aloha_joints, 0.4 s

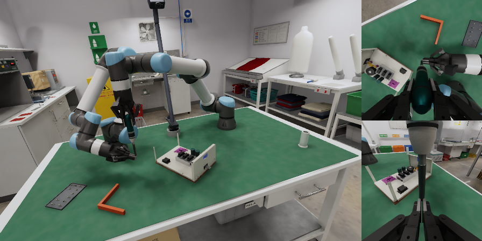R joints -54 -13 151 83 39 29, 379 -312 880, 32 87 -37, 94 -34 0, 2. L joints 55 42 37 79 90 34, 388 -289 1075, 0 0 -100, -37 -93 0, 30. Camera 1167 -251 1360, -89 24 -38, 29 95 -8
[0.965, 0.728, 0.652, 1.384, 1.569, 0.586, 0.35, -0.935, -0.236, 2.628, 1.454, 0.685, 0.508, 0.02]

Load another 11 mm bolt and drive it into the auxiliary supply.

[0.965, 0.729, 0.647, 1.380, 1.569, 0.357, 0.23, -0.934, -0.235, 2.628, 1.455, 0.686, 0.508, 0.00]
